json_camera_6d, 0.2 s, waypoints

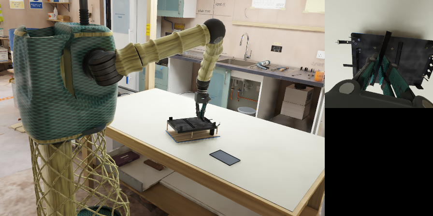R 245 43 1861, -4 94 33, -99 2 -17, 12. Base. Camera 800, 4 -94 -34
{"arm": {"position": [0.245, 0.043, 1.861], "rotation": [0.167, 0.333, -0.928, -0.985, 0.018, -0.170], "gripper": 0.012}, "base": [0.000, 0.000, 0.000]}

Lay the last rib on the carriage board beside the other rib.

{"arm": {"position": [0.237, 0.049, 1.879], "rotation": [0.319, 0.334, -0.887, -0.947, 0.073, -0.312], "gripper": 0.007}, "base": [0.000, 0.000, 0.000]}
